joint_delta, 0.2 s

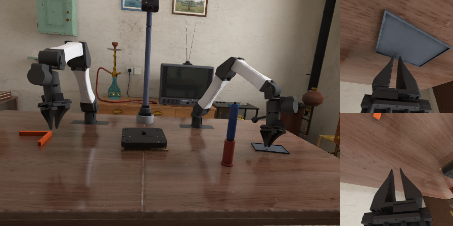R joints -7 28 73 68 78 -48, 471 -343 103, 21 19 -96, -68 74 -1, 18. L joints -38 31 86 50 80 -35, 397 555 27, 28 0 -96, -2 100 -1, 13. Camera 1360 -9 386, -97 11 -23, 10 99 7

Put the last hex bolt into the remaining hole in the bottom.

L504508494507511504500
